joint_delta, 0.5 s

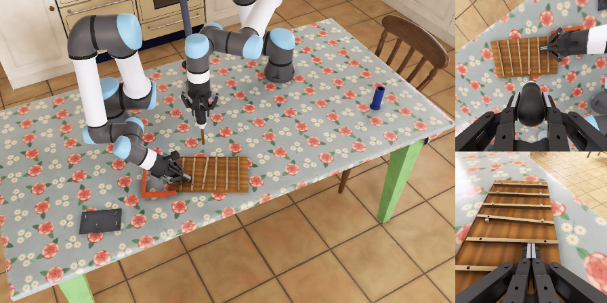R joints -22 20 146 169 40 93, 505 -259 793, 33 70 -64, 91 -41 1, 0. L joints 44 26 67 94 90 14, 456 -153 1056, 3 -3 -100, -50 -86 1, 35. Camera 1603 -565 2151, -62 28 -73, 42 91 -1

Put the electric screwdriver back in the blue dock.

R503507500510505505500 L500500499499500500490
